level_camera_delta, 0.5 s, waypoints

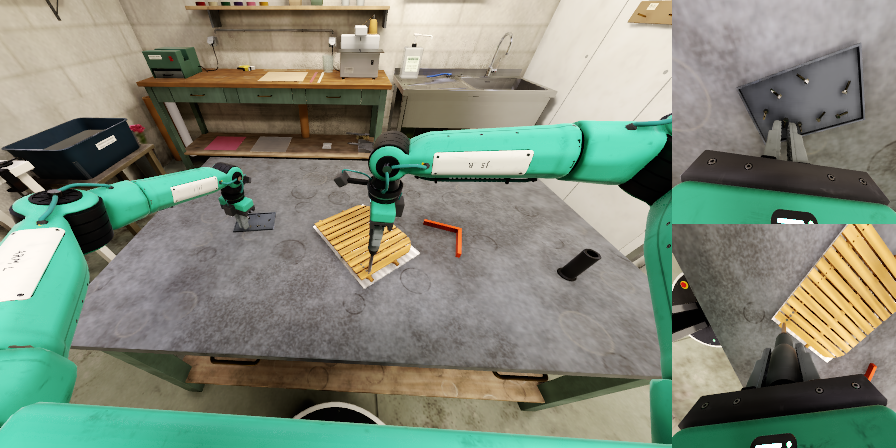R 99 400 379, 0 100 0, 12 -1 99, 34. L -347 585 607, -2 100 -4, 92 0 -40, 9. Base. Camera 600, 0 69 72, 100 0 0

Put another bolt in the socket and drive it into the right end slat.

R500502500500500500490 L500502500500500500491
